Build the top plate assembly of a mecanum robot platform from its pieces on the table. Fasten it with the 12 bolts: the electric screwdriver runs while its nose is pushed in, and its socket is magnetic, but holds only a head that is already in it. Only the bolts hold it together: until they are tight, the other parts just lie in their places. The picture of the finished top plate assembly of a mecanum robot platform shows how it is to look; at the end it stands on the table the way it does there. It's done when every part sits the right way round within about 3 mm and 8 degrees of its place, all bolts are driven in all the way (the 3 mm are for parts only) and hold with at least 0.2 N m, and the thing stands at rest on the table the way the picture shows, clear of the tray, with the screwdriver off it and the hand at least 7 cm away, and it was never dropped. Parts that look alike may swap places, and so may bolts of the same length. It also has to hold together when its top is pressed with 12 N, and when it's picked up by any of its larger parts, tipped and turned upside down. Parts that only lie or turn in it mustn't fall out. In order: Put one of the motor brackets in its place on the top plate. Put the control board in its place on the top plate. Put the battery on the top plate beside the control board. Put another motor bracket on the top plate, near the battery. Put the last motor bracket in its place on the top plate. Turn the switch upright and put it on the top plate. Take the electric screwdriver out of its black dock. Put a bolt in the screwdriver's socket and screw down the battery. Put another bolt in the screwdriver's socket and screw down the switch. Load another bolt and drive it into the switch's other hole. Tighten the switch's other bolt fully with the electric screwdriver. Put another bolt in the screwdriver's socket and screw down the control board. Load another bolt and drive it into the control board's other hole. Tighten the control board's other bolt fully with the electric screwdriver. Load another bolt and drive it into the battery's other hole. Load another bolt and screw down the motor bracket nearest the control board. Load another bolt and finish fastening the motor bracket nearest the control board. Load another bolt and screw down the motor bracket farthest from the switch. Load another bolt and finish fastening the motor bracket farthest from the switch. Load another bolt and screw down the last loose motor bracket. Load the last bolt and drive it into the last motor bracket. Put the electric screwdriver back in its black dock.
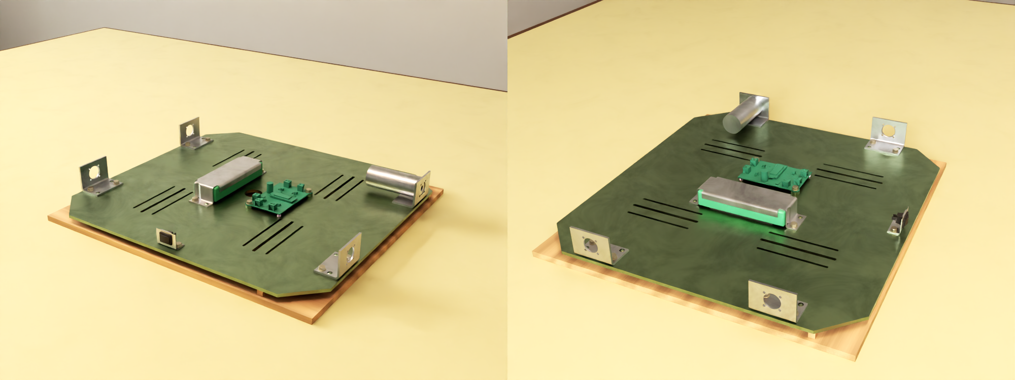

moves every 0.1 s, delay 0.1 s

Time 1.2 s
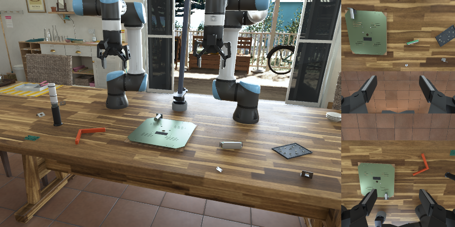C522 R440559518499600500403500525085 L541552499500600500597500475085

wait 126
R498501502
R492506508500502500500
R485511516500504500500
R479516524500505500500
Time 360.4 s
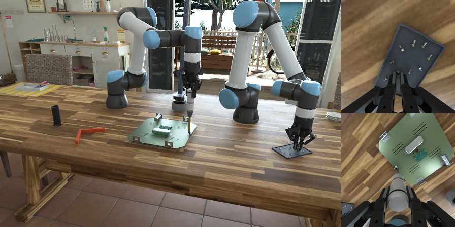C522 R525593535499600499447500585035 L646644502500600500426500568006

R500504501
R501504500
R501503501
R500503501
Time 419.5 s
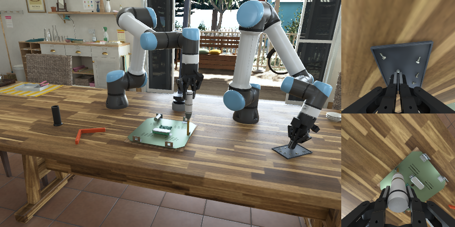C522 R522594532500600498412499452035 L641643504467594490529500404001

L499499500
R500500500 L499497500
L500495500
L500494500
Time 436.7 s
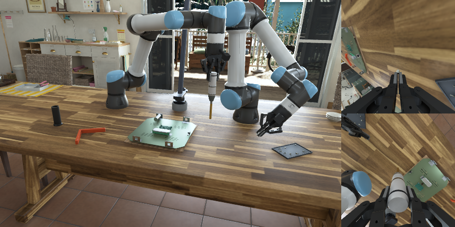C522 R549572533500600499411499454035 L605632515437578503574561472001

L480498506513489505500
L482498506513489505500
L481498506514489505500
L481498506515489504500
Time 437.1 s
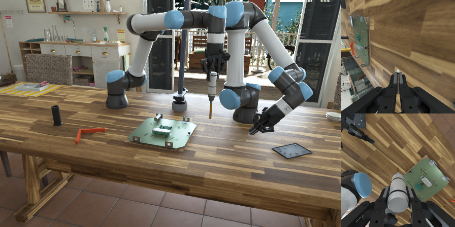C522 R549572533500600499411499454035 L596631518430571507572570501001

L481498507515489504500
L481498506515490504500
L480498506515490503500
L481498506515490503500
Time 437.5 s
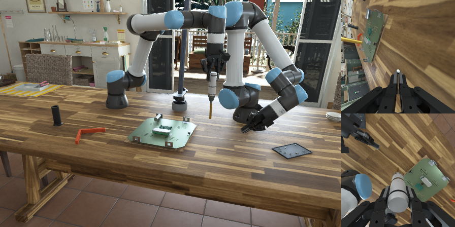C522 R549572533500600499411499454035 L587631520425565511565570529001

L481498507515490503500
L482498507515491503500
L481498506516491502500
L481498505516491502500
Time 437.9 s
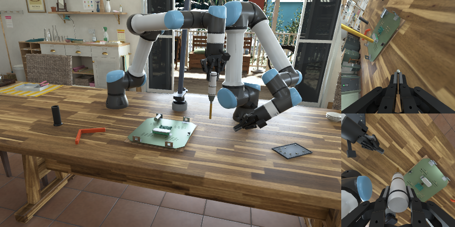C522 R549572533500600499411499454035 L580630523421560514558564550001

L481498506516491502500
L483498507516492502500
L483498507516492502500
L483497506516492502500
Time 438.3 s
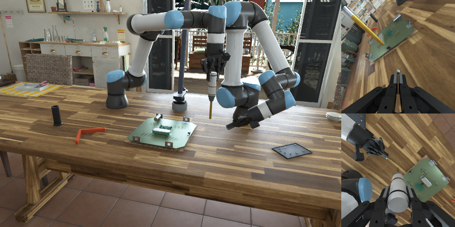C522 R549572533500600499411499454035 L571629526418554518549550571001

L482497506517492501500
L482497505517492501500
L482498506516493501500
L482498506517493501500
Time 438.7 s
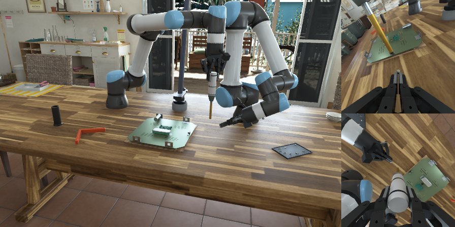C522 R549572533500600499411499454035 L564628528415548520538531587001

L483498506516493500500
L485498504514494500500
L488498503511496500500
L493499503508497500500
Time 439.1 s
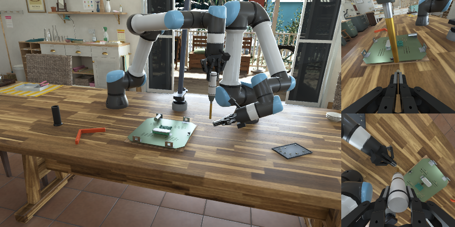C522 R549572533500600499411499454035 L556627530412543523529509595001

L496499502505498500500
L497500502503499501500
hold
L499500501501499500500
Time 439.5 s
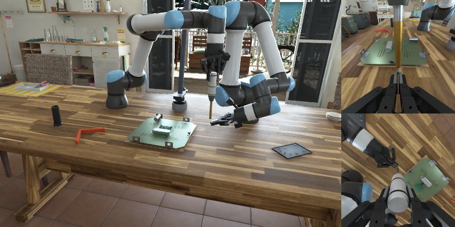C522 R549572533500600499411499454035 L554627531412540524526501596001

L500499500
hold
hold
hold
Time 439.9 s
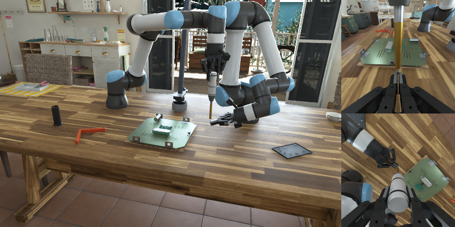C522 R549572533500600499411499454035 L553626531411540523526500597001

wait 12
R500501501
R499504501
R499504501
R499502500
R500501499
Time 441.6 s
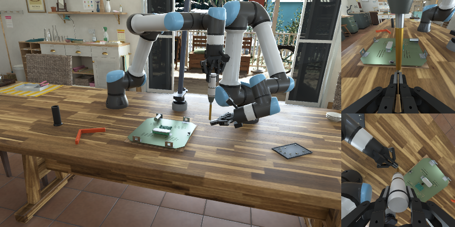C522 R549573534500600499411499454035 L553626531411540523526500597001

R500501499
R501501500
R501501500
R501501500
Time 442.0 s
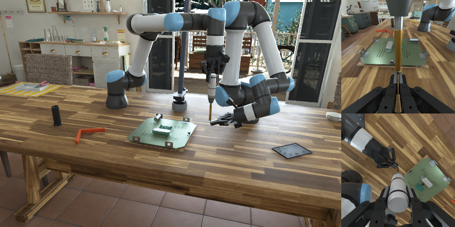C522 R549574533500600499411499454035 L553627531412540523526500597001

R501501499
hold
R502500499
hold
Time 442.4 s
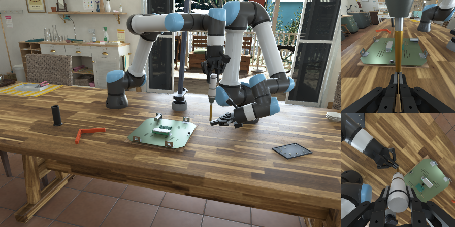C522 R550574533500600499411500454035 L553627531412540523526500597001

hold
hold
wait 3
R500500500500503500500
R500500500500507500500
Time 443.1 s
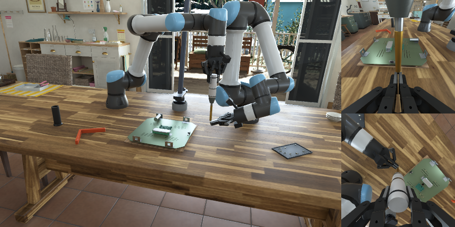C522 R550574533499600499411499454035 L553627531412540523526500597001

R501500500500512499500
R501500500499516499500
R501500500500518500500
R501499500500518500500
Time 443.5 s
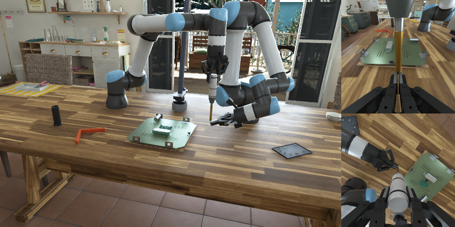C522 R550574533499600499403499476035 L553627531412540523526500597001

R500500500500518499500
R500499500499518499500
R501500500500519500500
R501500500500519500500
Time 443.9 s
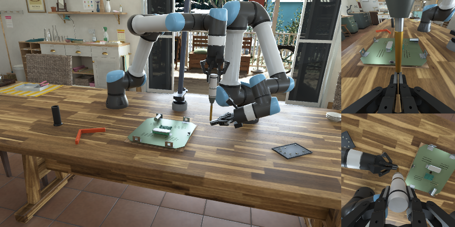C522 R550574533499600499400499501035 L553626531411540523526500597001

R500499500499518499500
R500498501499519499500
R501499500500519500500
R501499500500518500500
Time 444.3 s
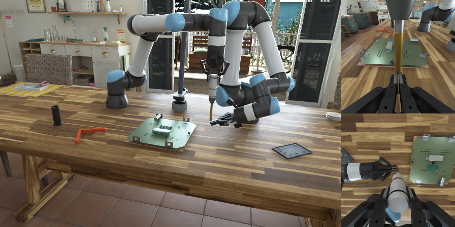C522 R550574533499600499404500529035 L553626531411540524526500597001

R500499500500518499500
R500498500500519499500
R500498499500519500500 L500500500500500499500
R500499500500518500500 L500500500499500497500
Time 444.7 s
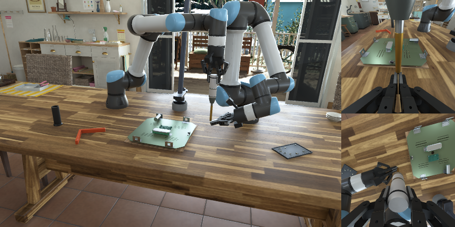C522 R551574533499600499416500554035 L553626531411540523526500597001

R500499500500518500500 L500500500498500495500
R500498500500518500500 L501499499498500494500
R500498500500517500500 L501499499498500494500
R499499500500515500500 L501499499498500493500
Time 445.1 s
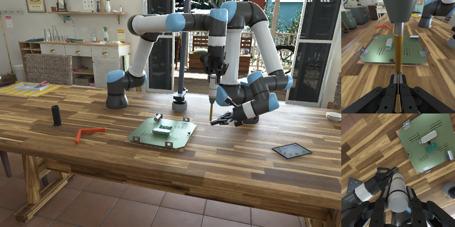C522 R551574533500600499434500575035 L554626531415547523526500597001

R499499500500511500500 L500499500499500494500
R499499500500508500500 L500499500499500495500
L500499500499499497500
R499499500500501501500
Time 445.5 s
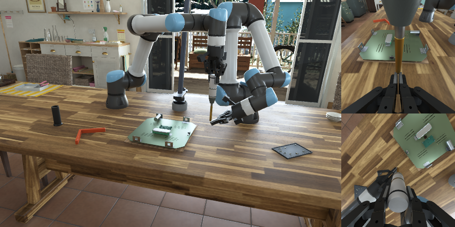C522 R550574533500600499446500584035 L554626531419555522526500597001

hold
hold
hold
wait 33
L500500500500500499514
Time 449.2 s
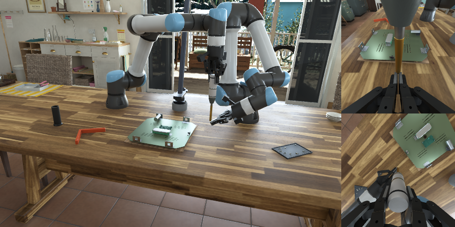C522 R550574533500600499446501584035 L554626531419555521525500597001

L500500500500500499512
hold
hold
hold
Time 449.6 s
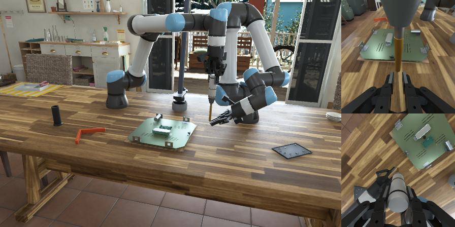C522 R550574533499600499446500584035 L554626531420556521525500597018

hold
R501497501 L501500499
R501494501 L503498499
R495492502 L509496497501500499482
R484492506 L518495494503498497500
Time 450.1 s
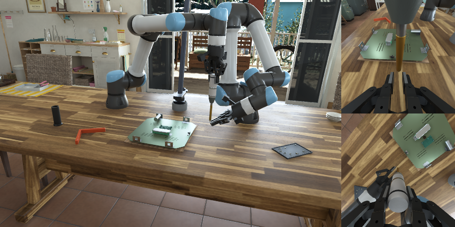C522 R550573533499600499446500584035 L554625531420555521525500597018

R473495511 L525497492505495493500
R464500514 L527501492508493489500
R457504517 L529503491509491487500
R457505517 L529503491509490487500
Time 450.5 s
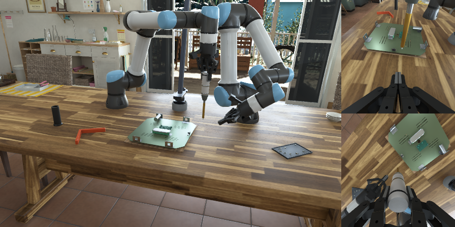C522 R537573538500600499446500584035 L565625528425563520516488598000

R456504517 L528504491509490487500
R455504517 L528504491509489486500
R454504517 L528504491508488486500
R455505517 L527504491507488487500
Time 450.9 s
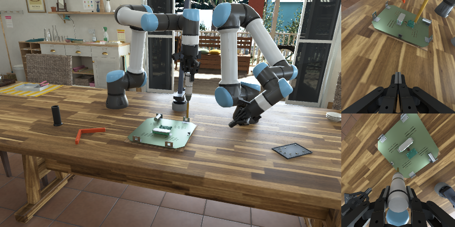C522 R520575544500600499446501584035 L576626524433572518499475597000

R455505517 L527505492507487487500
R456504516 L527504492507487487500
R459504514 L527503492506487487500
R463504513 L526503493505486488500
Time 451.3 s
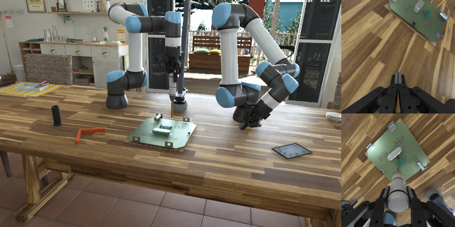C522 R501578551500600499446501584035 L588628521444581515476467591000

R471503511 L525503493505486488500
R480503508 L526503492505485488500
R489504504 L526503492504485488500
R495505501 L525503492504485488500
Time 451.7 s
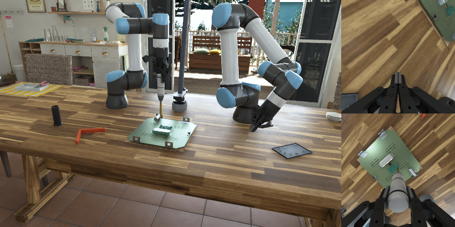C522 R487580556499600499446500584035 L601629517457590510449466579000

R499504500 L524503492503485489500
R500503500 L524504492503484489500
L524504492502484489500
L524503492502484489500
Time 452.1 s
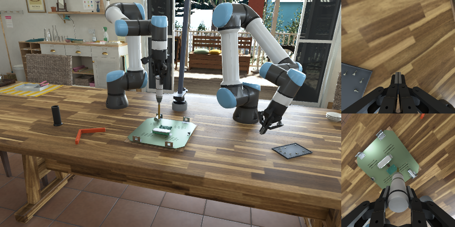C522 R486582557499600499446500584035 L610630514468595507430472565000

L524503493502484490500
L525503493501484490500
L524503494500484490500
L523503494500483490500
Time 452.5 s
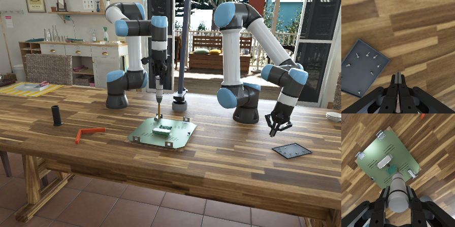C522 R486582556499600499446500584035 L621631511481598504413481545000

L523503493500483490500
L521502493500485491500
L518502494499487492500
L513503496499490494500
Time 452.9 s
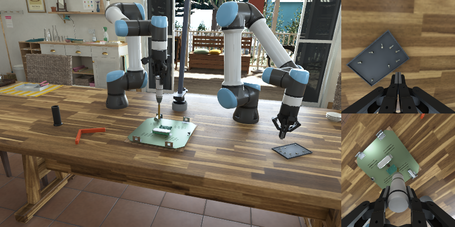C522 R486582556499600499446500584035 L631633508494600501403493523000

L508505498499494496500
L504506499
L501506500
L500505500
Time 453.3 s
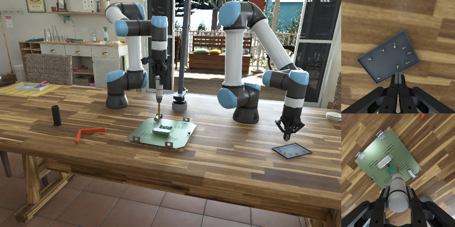C522 R486582556499600499446500584035 L635635507500600499401500513000

L499503500
hold
hold
hold
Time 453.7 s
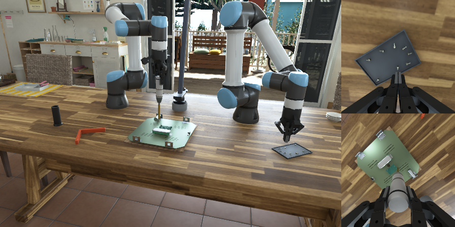C522 R486582556499600499446500584035 L635636507500600499401500513000

hold
hold
hold
hold
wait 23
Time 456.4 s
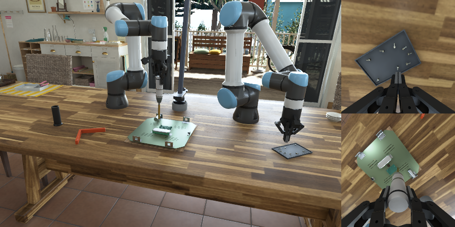C522 R486582556499600499446500584035 L635636507500600499401500513000

hold
hold
hold
hold
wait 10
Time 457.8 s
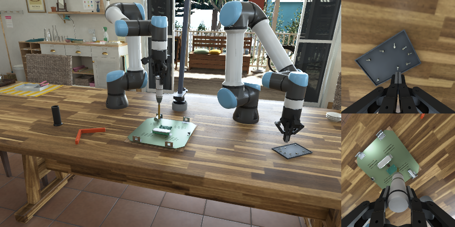C522 R486582556499600499446500584035 L635636507500600499401500513000

hold
hold
hold
hold
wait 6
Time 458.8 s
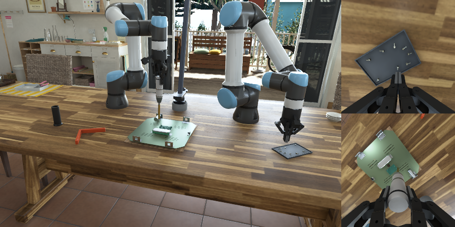C522 R486582556499600499446500584035 L635636507500600499401500513000

hold
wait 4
L500504499
L501509499
L501512500
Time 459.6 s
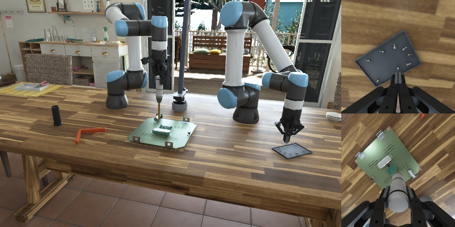C522 R486582556499600499446500584035 L635637507500600499401500513000

L500512500
L500509500
L500506500
L500504500
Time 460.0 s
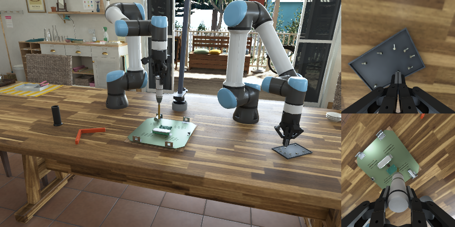C522 R486582556499600499446500584035 L635641507500600499401500513000

L500504500
L500503500
hold
hold
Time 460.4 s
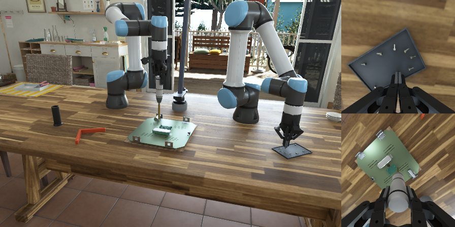C522 R486582556499600499446500584035 L635642507500600499401500513000

hold
hold
hold
L499502500
L499502497
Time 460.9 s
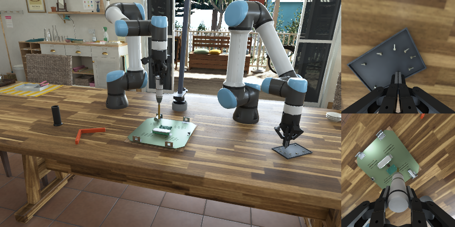C522 R486582556499600499446500584035 L635642507500600499401500513000

L499502495
L498502495
L498502495
L499501495
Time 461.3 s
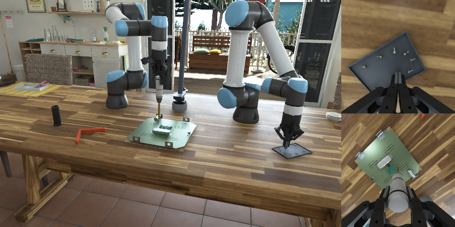C522 R486582556499600499446500584035 L634642505500600499401500513000

L499501495
L499501494
L499501495
hold
